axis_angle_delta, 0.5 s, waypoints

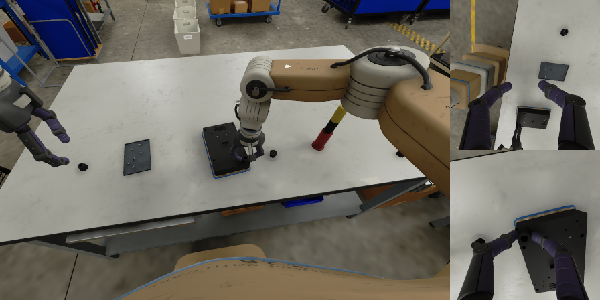R 427 -129 58, 2 0 -100, 17 99 0, 19, tips 0 -19 146, 0 16 146. L 369 292 279, 0 0 -100, 96 29 0, 46, tips 0 32 146, 0 -31 146. Base. Head -8 54. Camera 95 -9 585, 58 -9 -81, -15 -99 0

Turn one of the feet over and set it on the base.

right position: 0.0 0.0 -0.1; rotation: -0.78 0.57 -0.26 0.1; gripper: 4.9; thumb: 0.0 -1.1 0.0; index: 0.0 2.0 0.1
left gripper: 4.6; index: 0.0 0.0 0.0
base: 0.0 0.0 0.0
